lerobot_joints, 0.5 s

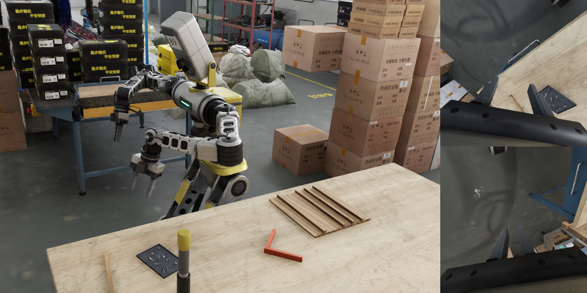R joints 47 84 -51 140 79 -68 60, 339 -240 163, 30 25 -92, 3 96 28, 21. L joints 88 65 -92 128 72 -78 -80, 403 232 152, 28 -2 -96, -55 82 -18, 60. Torso joints 382. Base. Camera 849 1493 897, -48 -78 -39, -86 51 5
{"right_j1.pos": 47.5, "right_j2.pos": 83.9, "right_j3.pos": -51.3, "right_j4.pos": 139.9, "right_j5.pos": 79.0, "right_j6.pos": -68.4, "right_j7.pos": 59.8, "right_grip.pos": 19, "left_j1.pos": 87.6, "left_j2.pos": 65.0, "left_j3.pos": -92.3, "left_j4.pos": 127.7, "left_j5.pos": 71.8, "left_j6.pos": -78.4, "left_j7.pos": -80.3, "left_grip.pos": 55, "t1.pos": 381.9, "forward.pos": 0.0, "left.pos": 0.0, "turn_left.pos": 0.0}

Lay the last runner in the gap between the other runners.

{"right_j1.pos": 49.3, "right_j2.pos": 75.5, "right_j3.pos": -51.4, "right_j4.pos": 136.9, "right_j5.pos": 77.2, "right_j6.pos": -73.6, "right_j7.pos": 58.6, "right_grip.pos": 19, "left_j1.pos": 87.0, "left_j2.pos": 71.1, "left_j3.pos": -92.0, "left_j4.pos": 130.9, "left_j5.pos": 71.4, "left_j6.pos": -78.7, "left_j7.pos": -79.0, "left_grip.pos": 55, "t1.pos": 381.9, "forward.pos": 10.7, "left.pos": 0.0, "turn_left.pos": -1.3}
